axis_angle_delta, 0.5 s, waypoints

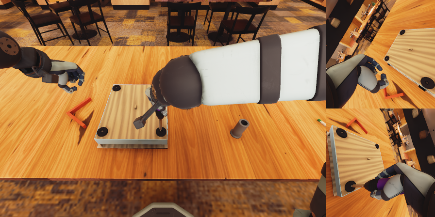R 422 15 209, 10 -17 -98, 87 50 0, 24, tips 6 11 104, 17 48 106, 4 47 106, -11 40 102. L 471 269 250, 0 0 -100, -96 26 0, 4, tips 14 -28 90, 15 -52 92, 6 -37 62, -8 -34 55. Base. Head 0 50. Camera 130 1 557, 64 0 -77, 0 -100 0

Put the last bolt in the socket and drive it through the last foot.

right position: 0.1 0.0 -0.5; gripper: 0.9; thumb: 0.4 2.5 -0.5; index: -0.1 -1.3 -0.6; middle: 0.0 -0.9 -0.5; ring: 0.0 0.0 0.0
left position: 0.0 0.0 0.0; gripper: 0.4; thumb: 0.0 0.0 0.0; middle: 0.0 0.0 0.0; ring: 0.0 0.0 0.0
base: 0.0 0.0 0.0
